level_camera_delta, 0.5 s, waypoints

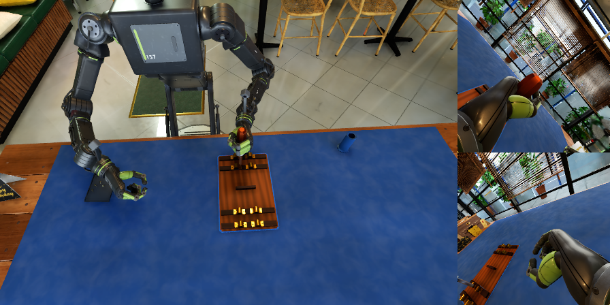R -287 699 311, 90 43 11, 12 0 -99, 1, tips 18 35 106, 18 60 108, 6 43 74, -10 41 66, -21 40 59. L -22 619 400, -74 -4 -67, -67 11 74, 0, tips 35 -64 102, 20 -37 68, 6 -36 68, -9 -32 64, -22 -30 62. Base. Camera 824, -2 85 53, 100 2 0

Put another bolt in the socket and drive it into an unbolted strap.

R500500500500500500499t500500500i500499500m500500500r500500500l500500500 L500510501501501499500t499498499i502490490m500490490r499488488l500489484 B500499500
